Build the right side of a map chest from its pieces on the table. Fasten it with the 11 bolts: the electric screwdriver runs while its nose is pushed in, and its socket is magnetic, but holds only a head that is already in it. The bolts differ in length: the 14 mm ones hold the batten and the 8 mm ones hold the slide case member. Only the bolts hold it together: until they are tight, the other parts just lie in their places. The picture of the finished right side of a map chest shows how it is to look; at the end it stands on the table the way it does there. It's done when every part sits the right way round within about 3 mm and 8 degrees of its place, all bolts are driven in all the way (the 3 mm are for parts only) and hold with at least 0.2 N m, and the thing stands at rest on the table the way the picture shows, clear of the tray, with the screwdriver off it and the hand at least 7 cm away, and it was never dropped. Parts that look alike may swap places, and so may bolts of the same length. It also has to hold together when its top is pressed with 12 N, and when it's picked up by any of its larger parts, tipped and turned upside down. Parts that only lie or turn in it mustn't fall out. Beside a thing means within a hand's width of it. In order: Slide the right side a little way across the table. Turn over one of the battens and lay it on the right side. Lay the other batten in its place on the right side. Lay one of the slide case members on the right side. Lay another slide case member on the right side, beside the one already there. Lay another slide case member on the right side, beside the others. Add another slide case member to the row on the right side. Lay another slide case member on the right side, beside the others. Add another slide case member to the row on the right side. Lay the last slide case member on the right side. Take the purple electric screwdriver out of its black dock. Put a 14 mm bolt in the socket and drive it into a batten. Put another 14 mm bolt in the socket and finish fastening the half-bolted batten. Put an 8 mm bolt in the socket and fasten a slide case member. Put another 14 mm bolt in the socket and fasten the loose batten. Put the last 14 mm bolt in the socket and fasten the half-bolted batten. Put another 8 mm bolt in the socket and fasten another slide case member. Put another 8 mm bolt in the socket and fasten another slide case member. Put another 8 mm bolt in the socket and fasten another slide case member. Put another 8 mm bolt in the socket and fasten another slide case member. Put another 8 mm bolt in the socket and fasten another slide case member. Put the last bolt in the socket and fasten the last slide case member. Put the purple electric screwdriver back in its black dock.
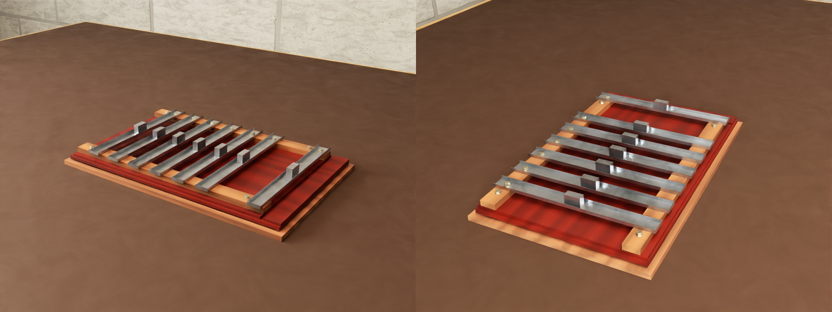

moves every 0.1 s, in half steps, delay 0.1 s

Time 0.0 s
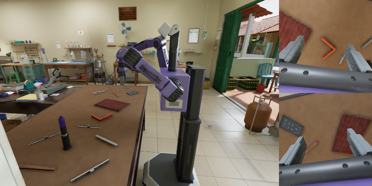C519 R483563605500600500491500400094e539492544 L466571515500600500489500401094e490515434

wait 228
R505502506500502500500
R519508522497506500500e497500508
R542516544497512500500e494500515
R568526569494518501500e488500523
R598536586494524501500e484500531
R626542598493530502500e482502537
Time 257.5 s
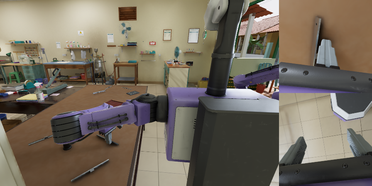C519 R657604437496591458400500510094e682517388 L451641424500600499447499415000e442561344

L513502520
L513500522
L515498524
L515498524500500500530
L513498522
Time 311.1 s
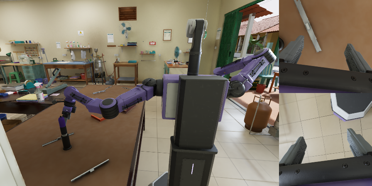C519 R666604516496591458400500510094e690517466 L370622453469595494486502599093e458577414

L475474456496590472500
L475476453493590472500
L477480455489584474500
L481484458487576478500
L485490466489560484500
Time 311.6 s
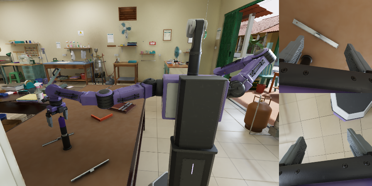C519 R666604516496591458400500510094e690517466 L364616443493600504554500584093e449563426

L491494476492542491500
L495496484495524496500
L499498492497510498500
hold
L500500500
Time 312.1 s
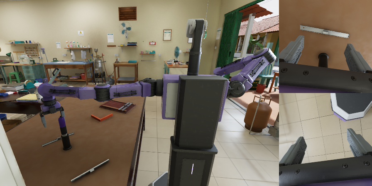C519 R666604516496591458400500510094e690517466 L362615439500600501573499568093e447561432

hold
hold
hold
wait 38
L500500500500500500460
L498502499500494503460
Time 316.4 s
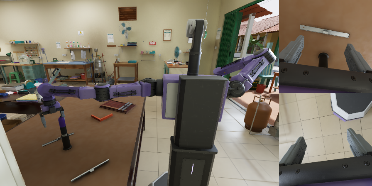C519 R666604516496591458400500510094e690517466 L362615439500600501573499568093e446561433

L498506499502484504460
L495514496504466508477
L495522494507448510500
L493530492511432516500
L492534491510420520500
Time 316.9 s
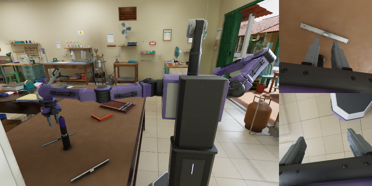C519 R666604516496591458400500510094e690517466 L362618438495600502557501582030e448563429

L490538490508414523500
L488538489505412524500
L490540487502412524500
L489542484502412524500
L492542484498410523500
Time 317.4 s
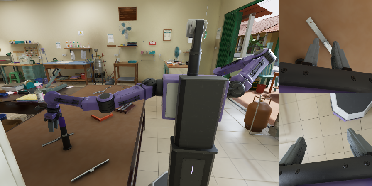C519 R666604516496591458400500510094e690517466 L360626435478598498498502600030e453572420

L494544481495410524500
L495544484492416521500
L493548482491426518500
L495546486492444514500
L497542490494462508500
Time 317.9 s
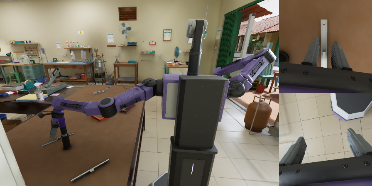C519 R666604516496591458400500510094e690517466 L359636432470593477441501581030e455579420

L501532496496480505500
L501524498
hold
L500506500
hold
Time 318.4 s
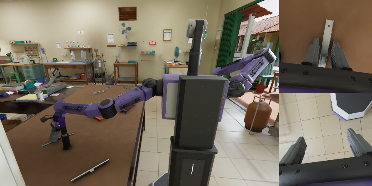C519 R666604516496591458400500510094e690517466 L359642431471591471431501573030e454582423

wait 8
L500502500
L500506500
L499510502
L500510503
L502510501
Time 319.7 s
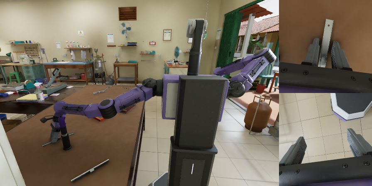C519 R666604516496591458400500510094e690517466 L359643431471591472431501573030e454583423

L500508500
L500500500
hold
hold
hold
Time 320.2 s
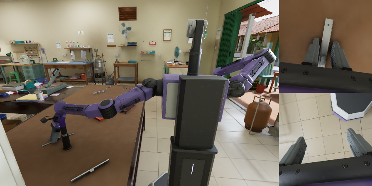C519 R666604516496591458400500510094e690517466 L359643431471591472431501573029e454583423

hold
hold
L500500500500500500470
hold
hold
hold
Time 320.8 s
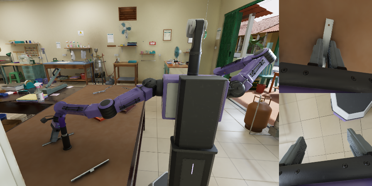C519 R666604516496591458400500510094e690517466 L359643431471591472431501573016e454583423

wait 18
L500496500
L500488500
L500476500
L502460501
L507448508
L516444522500498500500
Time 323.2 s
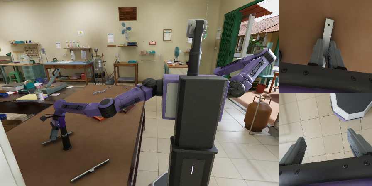C519 R666604516496591458400500510094e690517466 L359639431471591472431501573016e454582423

L529452542500496500500
L546468562500494500500
L560482580500492500500
L570492596500492497500
L574496604500492497500
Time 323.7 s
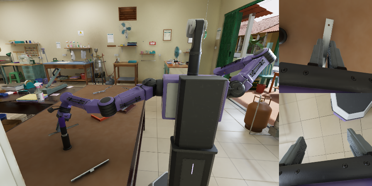C519 R666604516496591458400500510094e690517466 L367631443471591471429500570016e455577418

L576498608500492497500
L576498608500490500500
L576496608501490498500
L579496605501490498500
L582496604501492498500
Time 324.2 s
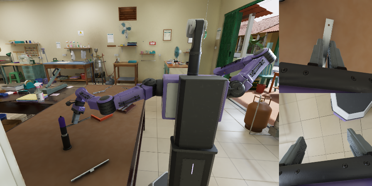C519 R666604516496591458400500510094e690517466 L382630465473591469425500566016e454576420

L583496606500492500500
L584496608500492500500
L582496610500490497500
L582496610500490497500
L581498609501490498500
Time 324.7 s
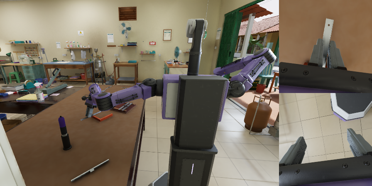C519 R666604516496591458400500510094e690517466 L400629487475591467421501561016e449574429

L583498606500492500500
L583498606500492500500
L582498607501492498500
L581500609501492498500
L578500609501492498500
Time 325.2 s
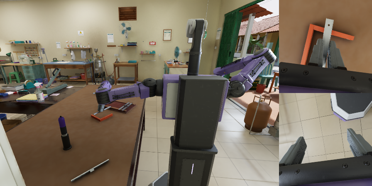C519 R666604516496591458400500510094e690517466 L417629510478591465417501556016e444572445

L576498608500492500500
L578498606502490501500
L579496608503490500500
L579496608503490500500
L578496606501492498500
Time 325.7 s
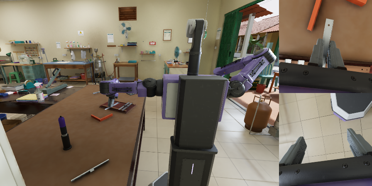C519 R666604516496591458400500510094e690517466 L435629535480591463413501549016e444562473

L571498602501492498500
L564500591
L548502569503496500500
L533502545503496500500
hold
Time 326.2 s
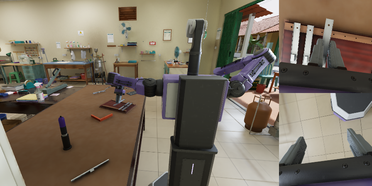C519 R666604516496591458400500510094e690517466 L447628552481591462411501546016e451556491

hold
hold
L500500500
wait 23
L501502498
L504510498
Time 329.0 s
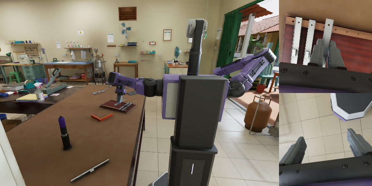C519 R666604516496591458400500510094e690517466 L448629554482591463411501545016e453556494

L508522496
L511534496500502500500
L512540497
L508538499
L504530501
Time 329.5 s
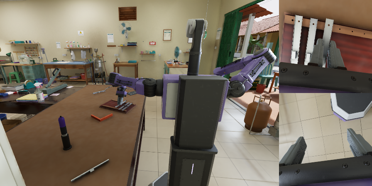C519 R666604516496591458400500510094e690517466 L450634553482591463411501545016e453557494

L502520501
L503510500e497512498
L501504498
hold
hold
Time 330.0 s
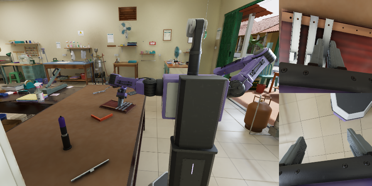C519 R666604516496591458400500510094e690517466 L450638553482591463411501546016e453559495

hold
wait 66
L500500500500500500515
L500500500500500500504
hold
hold
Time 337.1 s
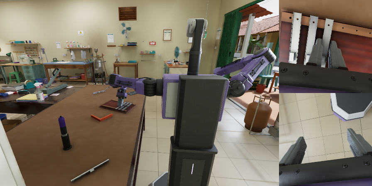C519 R666604516496591458400500510094e690517466 L450638553482591463411501545020e453559495

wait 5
L500496500
L500490500
L500478500
L498466499
L498454493501506498500
L498444483502512497500
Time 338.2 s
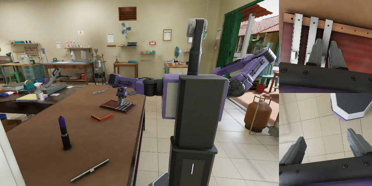C519 R666604516496591458400500510094e690517466 L450635553482591463411501546020e453559494

L497444465505530496500
L493448447508548493500
L492458424510570490500
L493464410511584486540
L495472401511592486540
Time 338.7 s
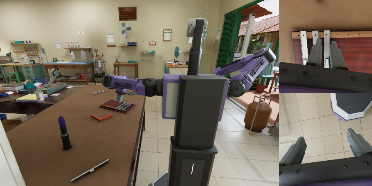C519 R666604516496591458400500510094e690517467 L449624545477593472425501566020e446559479

L494476395509596484540
L494480392506596482539
L492482388503598482500
L492484384500596480500
L494484382497598480500
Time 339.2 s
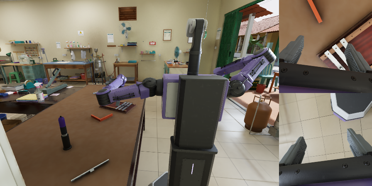C519 R666604516496591458400500510094e690517467 L448619523479598496484501599094e445576444

L497486382494596481500
L498490386492596481500
L500492390490592483500
L500494397489584484500
L500496417491568488500
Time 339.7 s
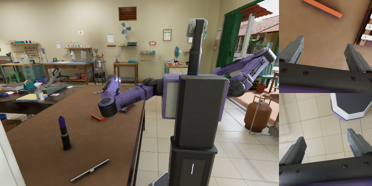C519 R666604516496591458400500510094e690517467 L447616499493600504552500586094e457577416

L499496442492548491500
L500498467495528496500
L499498484497512498500
L499500494
hold
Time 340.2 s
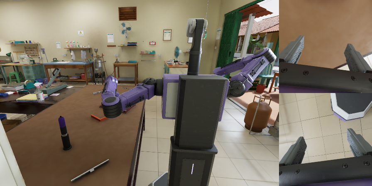C519 R666604516496591458400500510094e690517466 L447615488500600500578500563094e464572406

hold
hold
hold
B498500500
B491500500
B482500500
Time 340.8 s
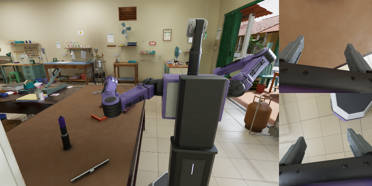C519 R666604516496591458400500510094e690517466 L447615487500600500578500563094e463572406

B471500500
B462500500
B453500499
B445500499
L500500500 B438500499
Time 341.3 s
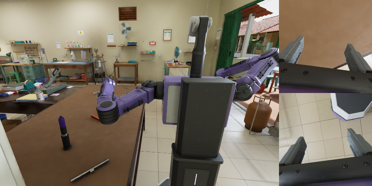C519 R664604498496591458401500510094e689517451 L445615470500600500578500563094e462572391

L500500497 B433500500
B429500500
B426500499
R501500498 L502500501 B425500499
B426500499
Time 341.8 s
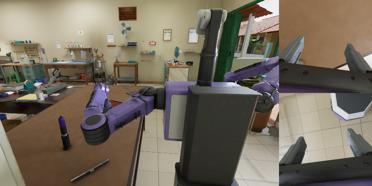C519 R660604463496591458401500510094e685517417 L441615435500600500578500563094e458572358

B427500499
B430500499
B435500499
R499500502 L498500499 B441500500
B448500500
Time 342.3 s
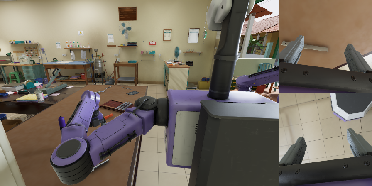C519 R657603428496591458401500511094e681517381 L438615401500600500578500563094e454572323

L499500502 B456500500
B466500500
B475500500
B485500500
hold
